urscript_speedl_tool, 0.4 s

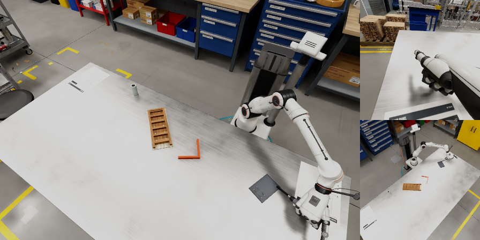R 650 1072 199, 30 88 -36, -83 6 -56, 0, tips 92 136 113, 31 53 86, 7 51 77, -17 52 68, -39 55 87. Base. Camera 1847, 0 78 63, 100 0 0

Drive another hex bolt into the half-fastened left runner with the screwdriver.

speedl(in_tool([-0.012, 0.000, -0.001, 0.00, 0.00, 0.00]), a=5)
rq_move(255)
set_thumb([0.000, 0.000, 0.000])
set_index([0.000, 0.000, 0.000])
set_middle([0.000, 0.000, 0.000])
set_ring([0.000, 0.000, 0.000])
set_little([0.000, 0.000, 0.000])
set_base([0.000, 0.000, 0.000])
